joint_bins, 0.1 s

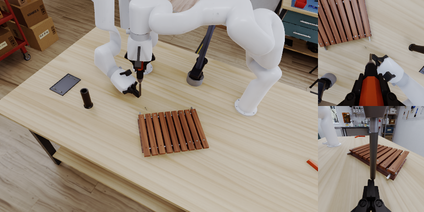R joints -43 11 15 161 71 73 -171, 321 -229 74, 20 94 -29, 98 -21 0, 0. L joints 43 27 28 76 -13 80 -85, 329 -204 276, 0 0 -100, 41 -91 0, 30. Camera 958 134 887, -59 -21 -78, -42 90 8

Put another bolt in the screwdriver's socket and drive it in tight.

128 128 128 128 128 128 128 0 128 128 128 125 128 130 128 0
